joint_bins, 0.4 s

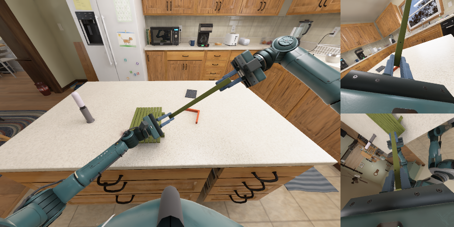R joints 85 49 -63 75 138 -91 -113, 496 -183 344, -17 84 -51, -59 -50 -63, 17. L joints 27 27 -44 94 -37 18 -143, 537 0 160, 52 -83 17, -59 -50 -63, 17. Torso joints 342. Base. Head 0 39. Camera 115 0 521, 78 0 -63, 0 -100 0

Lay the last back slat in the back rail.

136 129 125 115 132 117 124 103 130 129 125 128 136 127 122 20 128 128 128 128 128 128
